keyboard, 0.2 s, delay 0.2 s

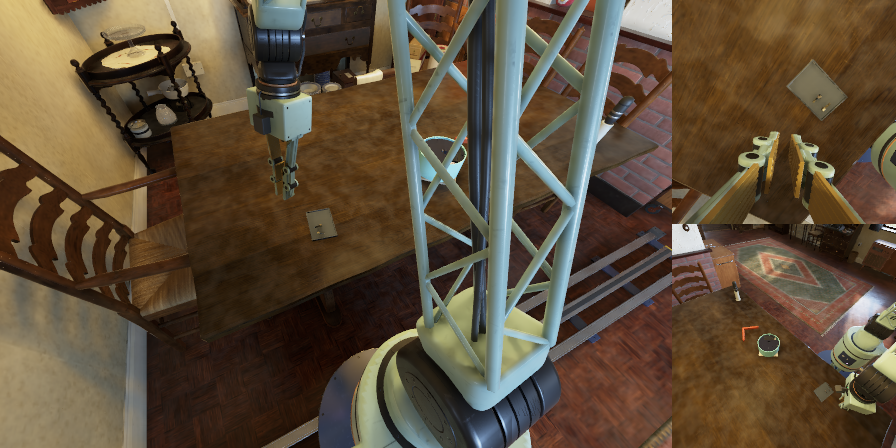R -137 509 516, -8 98 -17, 77 -5 -64, 17. Base. Camera 670, 0 79 61, 100 0 0

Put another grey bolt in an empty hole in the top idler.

> d6 f1 s1 k2 e7 z43
